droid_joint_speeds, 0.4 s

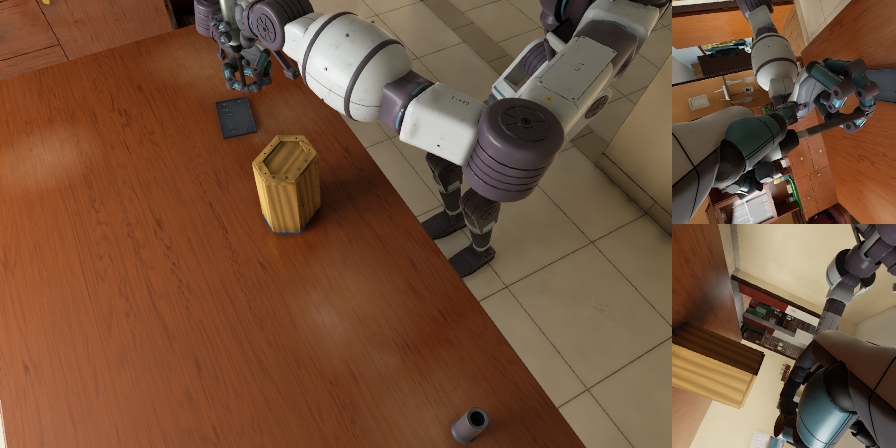R joints 73 52 -43 92 -32 68 19, 739 -159 245, 54 83 -14, -83 55 11, 0, tips 24 50 133, 28 66 134, 9 56 78. L joints 123 28 -89 100 -92 25 107, 795 -191 375, 80 -44 -42, 52 85 10, 0, tips 84 -118 98, 31 -43 87, 7 -40 73. Torso joints 413. Base. Camera 962 710 1008, -26 -49 -83, -89 46 1

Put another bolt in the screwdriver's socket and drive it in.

[0.01, -0.01, 0.00, 0.00, -0.01, -0.01, 0.01, 1.00, 0.000, 0.000, 0.000, 0.000, 0.000, 0.000, 0.000, 0.000, 0.000, 0.00, 0.00, 0.00, 0.00, 0.00, 0.00, 0.00, 1.00, 0.000, 0.000, 0.000, 0.000, 0.000, 0.000, 0.000, 0.000, 0.000, 0.000, 0.000, 0.000, 0.000]
